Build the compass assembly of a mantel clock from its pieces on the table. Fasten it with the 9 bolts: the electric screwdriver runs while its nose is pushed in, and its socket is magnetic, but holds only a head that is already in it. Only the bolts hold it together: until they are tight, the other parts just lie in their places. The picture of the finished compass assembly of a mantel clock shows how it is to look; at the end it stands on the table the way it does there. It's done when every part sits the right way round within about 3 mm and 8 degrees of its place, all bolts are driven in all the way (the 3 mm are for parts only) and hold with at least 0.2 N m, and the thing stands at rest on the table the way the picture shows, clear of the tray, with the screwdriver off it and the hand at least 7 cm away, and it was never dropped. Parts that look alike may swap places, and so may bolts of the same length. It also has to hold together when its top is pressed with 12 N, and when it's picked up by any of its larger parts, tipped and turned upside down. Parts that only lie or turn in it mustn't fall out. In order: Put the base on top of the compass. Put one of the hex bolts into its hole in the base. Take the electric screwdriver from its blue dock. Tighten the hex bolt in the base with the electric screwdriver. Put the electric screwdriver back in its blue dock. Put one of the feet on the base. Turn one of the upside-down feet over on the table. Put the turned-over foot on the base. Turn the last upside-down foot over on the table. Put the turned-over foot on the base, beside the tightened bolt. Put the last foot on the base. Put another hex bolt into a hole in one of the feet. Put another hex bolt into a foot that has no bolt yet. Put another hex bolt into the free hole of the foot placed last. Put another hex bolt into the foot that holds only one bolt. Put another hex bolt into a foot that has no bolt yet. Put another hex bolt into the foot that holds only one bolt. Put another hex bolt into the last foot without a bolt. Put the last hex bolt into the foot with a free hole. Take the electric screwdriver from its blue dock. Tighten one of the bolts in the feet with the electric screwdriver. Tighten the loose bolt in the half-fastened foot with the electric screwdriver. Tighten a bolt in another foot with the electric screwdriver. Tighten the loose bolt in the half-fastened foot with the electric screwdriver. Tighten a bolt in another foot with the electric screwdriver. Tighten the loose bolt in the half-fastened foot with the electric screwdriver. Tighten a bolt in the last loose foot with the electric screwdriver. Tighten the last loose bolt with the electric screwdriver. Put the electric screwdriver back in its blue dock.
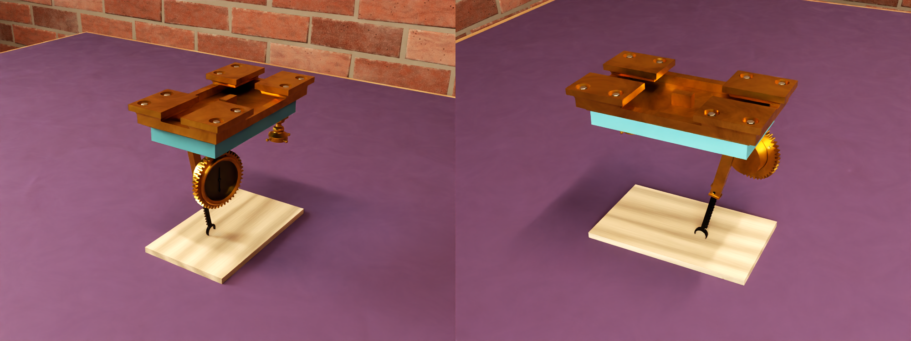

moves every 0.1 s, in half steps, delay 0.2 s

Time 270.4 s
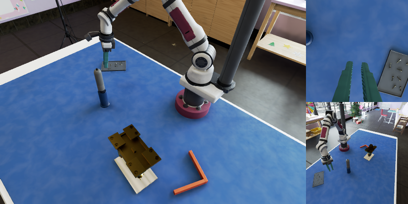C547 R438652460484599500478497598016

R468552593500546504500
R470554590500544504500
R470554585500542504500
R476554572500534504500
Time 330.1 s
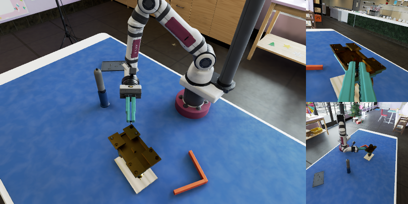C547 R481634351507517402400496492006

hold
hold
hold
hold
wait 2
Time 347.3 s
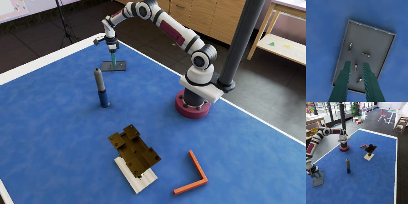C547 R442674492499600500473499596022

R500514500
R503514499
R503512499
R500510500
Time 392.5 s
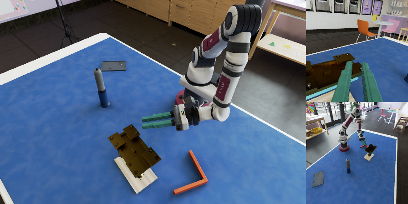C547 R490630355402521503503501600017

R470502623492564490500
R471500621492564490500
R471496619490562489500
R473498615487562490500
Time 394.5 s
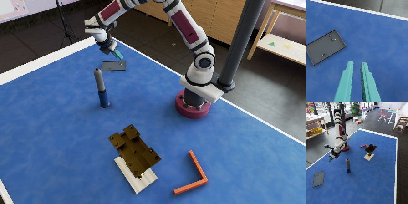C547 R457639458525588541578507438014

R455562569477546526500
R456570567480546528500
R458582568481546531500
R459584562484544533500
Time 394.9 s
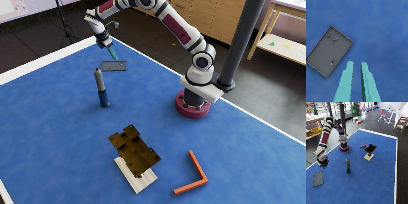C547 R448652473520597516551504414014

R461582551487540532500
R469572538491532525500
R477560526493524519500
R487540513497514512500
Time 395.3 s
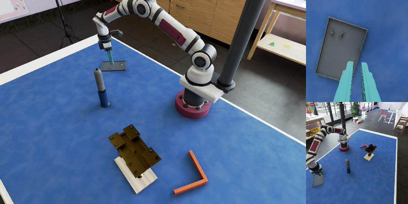C547 R440668483504600502524501403014

R496524507500506507500
hold
hold
hold
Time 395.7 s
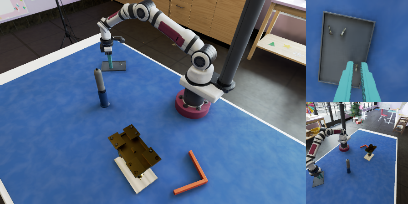C547 R439674485498600501518501402014

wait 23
R500500500500500500496
hold
R498502499
R498504499
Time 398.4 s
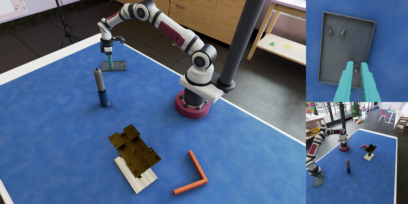C547 R439674485498600501518501402009

R500506500
R500506500
R500506500
R500506500
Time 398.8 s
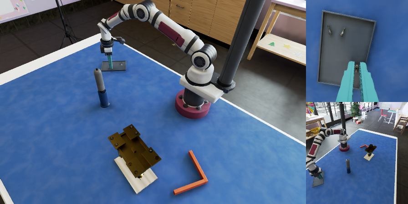C547 R438675485498600501518501402009

R502506501
R502506501
R500504500
R500504500
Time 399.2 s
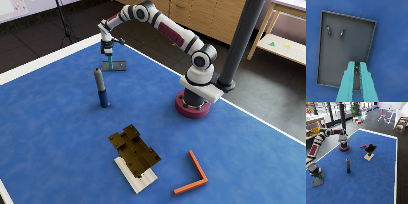C547 R439677485498600501518501402009

hold
hold
R500502500500500500491
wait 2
R502502501500500500500
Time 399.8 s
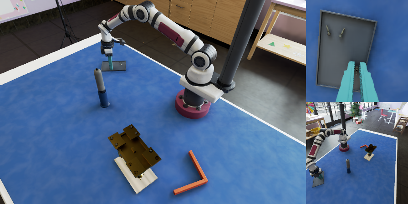C547 R439677485498600501518501402006

hold
hold
hold
hold
hold
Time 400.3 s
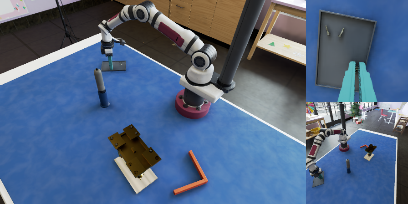C547 R439677485498600500517501402006

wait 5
R501500503
R503500507
R504500509
R503500507
R501500506500500500514
R501500503500500500508
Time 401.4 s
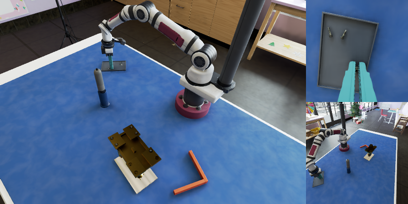C547 R439677486498600501518501402006

hold
hold
hold
hold
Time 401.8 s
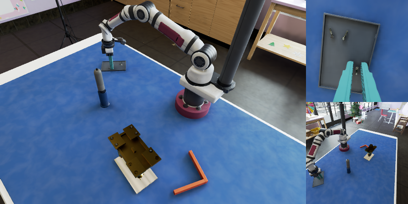C547 R439677487498600501518501402014

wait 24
R500498500
R500494500500500500505
R500492500
R501490498
R501488498500500500497
R500490500
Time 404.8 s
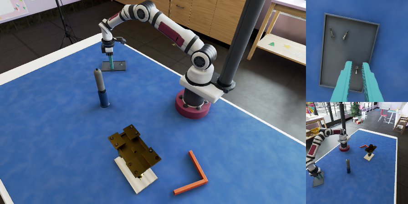C547 R439675487498600501518501402019

R500494500
hold
R500500500498500499500
R499500502
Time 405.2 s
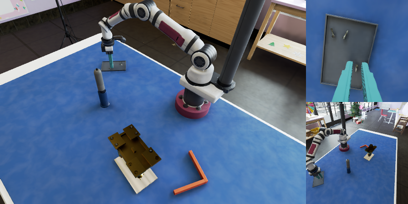C547 R439674486498600501518501402016

hold
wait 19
R499502497
R499504497502502501495
R501506498502504501500
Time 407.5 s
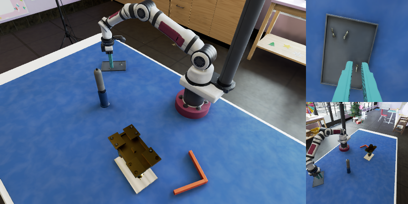C547 R439674487498600500518500402016

R501506498
R500508500500502500500
R500508500
R500508500
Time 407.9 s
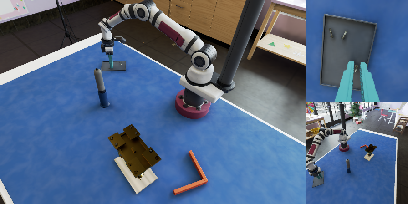C547 R439675486498600501516501401011

R500506500
R500506500
R500506500
R500506500
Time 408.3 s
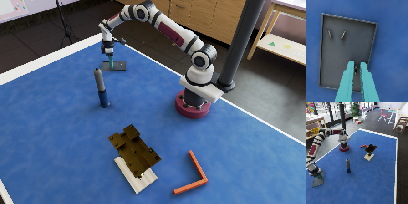C547 R439677486498600501515501401011

R500506500
hold
R500504500
R500504500500500500489
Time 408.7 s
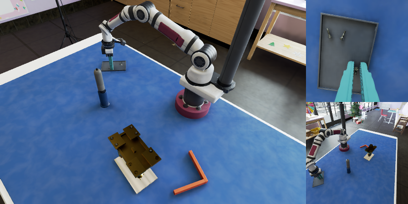C547 R439678486498600501515501401011

hold
hold
hold
hold
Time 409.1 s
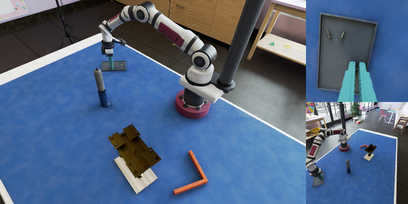C547 R439678486498600500515501401006

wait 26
R500500500
R502496501
R504484498501498498500
R511464490503490492500
R518448478507480485500
R529438464509468478500
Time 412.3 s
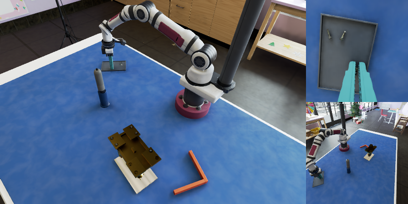C547 R440676486499600501517501401006

R535432451512460472500
R542426441516454467500
R547426435518450467500
R547430433521450471500
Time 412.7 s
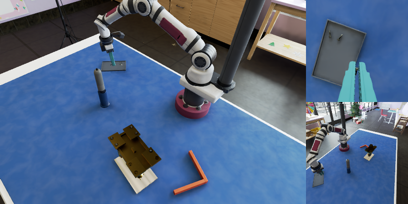C547 R446663478512599511540505409006

R544436429522452472500
R541438427525452475500
R538438425525450478500
R540440421527448479500
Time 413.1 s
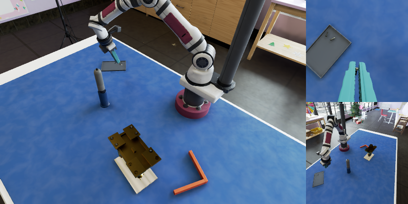C547 R456649463523592533571508430006

R539444418528448482500
R537450415530448486500
R533454412530448490500
R532456411529444492500
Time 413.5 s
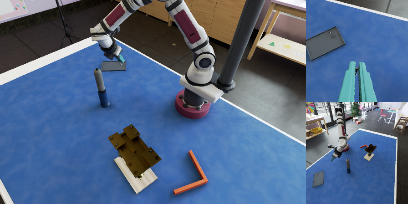C547 R464637447515580559592510463006

R532460411528444494500
R528464409528444496500
R526470405526446500500
R527476404525446501500
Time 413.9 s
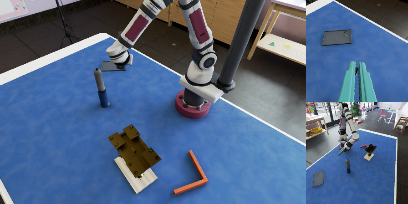C547 R471629429490565576599509505006

R528482402524444503500
R525488400520442505500
R521494398519442507500
R522500396519442507500
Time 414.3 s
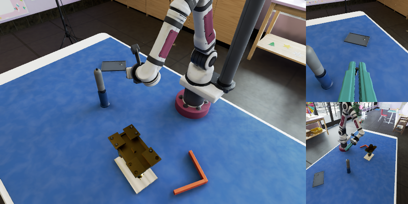C547 R477624409457549576589507545006

R526504391516442508500
R529506389514442508500
R529508389513440510500
R530512387511440509500
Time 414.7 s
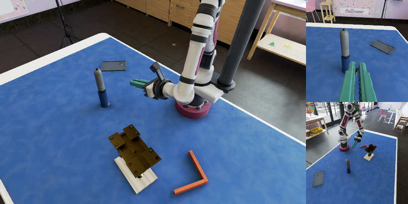C547 R482624388426536557562504578006

R532516385509440508500
R534518385509442508500
R538518387506442509500
R537518388505442508500
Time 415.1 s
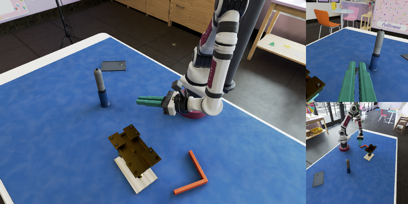C547 R489626365407526524525500597006

R534516389505442508500
R532516388504446505500
R533518391504448505500
R531520401502454504500
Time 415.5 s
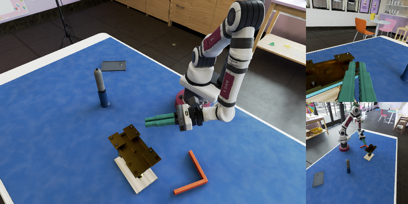C547 R496630342403520488486496599006

R528518418501462503500
R521512440501472503500
R513506464499482502500
R506502483
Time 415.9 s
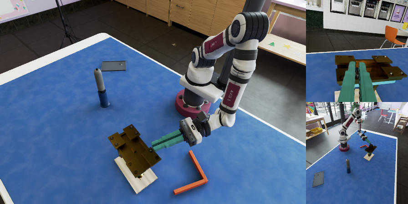C547 R501633324410518461459493591006

R501500494500496500500
hold
hold
hold
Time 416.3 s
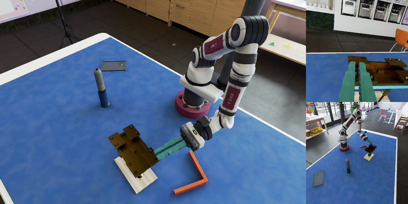C547 R502634321412518456454493588006

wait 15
R502502501
R502506501
R501508503
R499510502
R499510502
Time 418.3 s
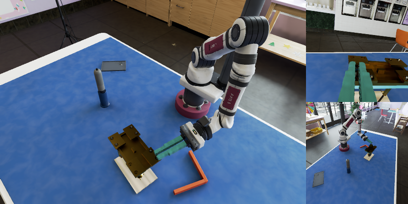C547 R503635321412517455454493588006

R501508503
R501506503
R502506501
hold
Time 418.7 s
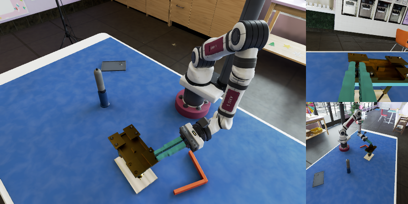C547 R503636321412517455454493588006

hold
R500508500
hold
hold
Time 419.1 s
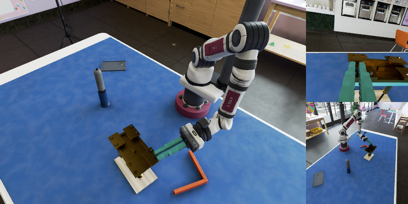C547 R503636321412516456454493589006

hold
hold
hold
R500506500
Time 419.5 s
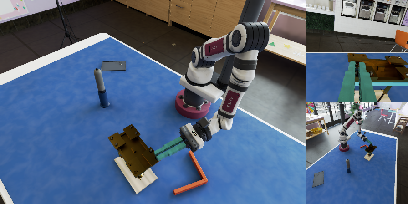C547 R503636321412516456454493589006

R500504500
R500500500
hold
hold
hold
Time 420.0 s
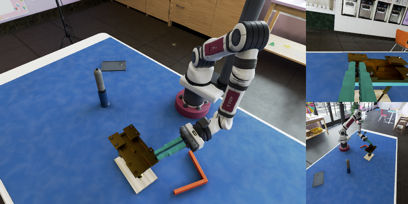C547 R503636321412517455454493588006

R502500501
R502502501
R500504500
R501504498
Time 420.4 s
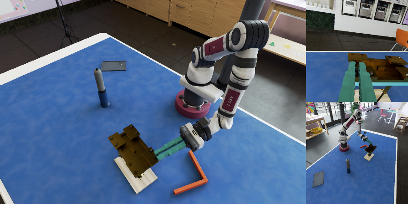C547 R503636322412517455454493588006

hold
hold
R500500500
hold
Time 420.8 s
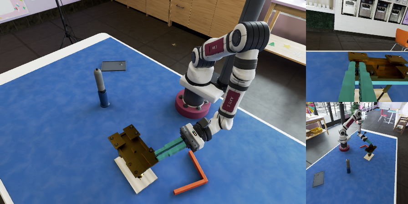C547 R503637321412517456454493589006

hold
R500502500
R500504500
R500504500500500500514
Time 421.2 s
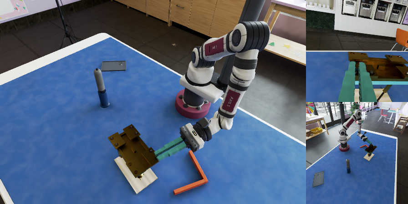C547 R503637321412517456454493588006

R500504500500500500507
hold
R500500500
hold
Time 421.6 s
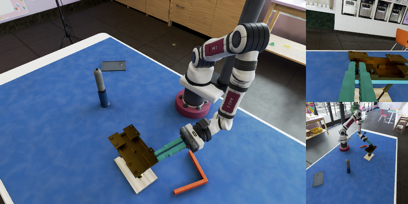C547 R503638321412517456454493588013

hold
hold
hold
hold
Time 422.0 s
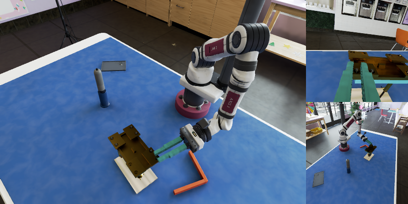C547 R503638321412517456454493588013

hold
hold
hold
hold
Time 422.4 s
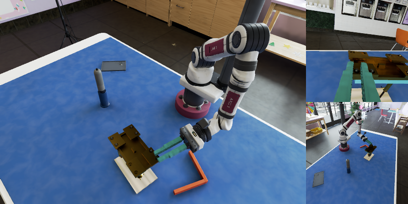C547 R503638321412517456454493588013

hold
hold
hold
hold
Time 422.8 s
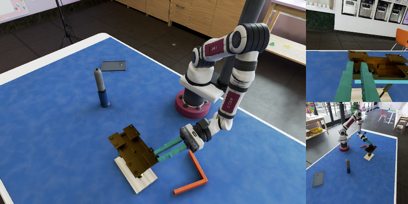C547 R503638321412517456454493588013

hold
hold
hold
hold
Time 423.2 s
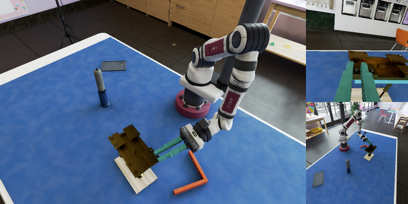C547 R503638321412517456454493588013

hold
hold
hold
hold
